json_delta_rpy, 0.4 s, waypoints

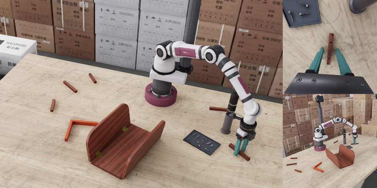R 293 431 15, 1 0 -100, -79 62 -1, 41. Camera 1606 226 1195, -79 -16 -59, -25 97 7

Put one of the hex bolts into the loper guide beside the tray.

{"arm": {"position": {"x": 3.5, "y": -2.9, "z": 1.5}, "rotation": {"roll": 0.0, "pitch": 0.2, "yaw": 0.0}, "grip": 0.55}}
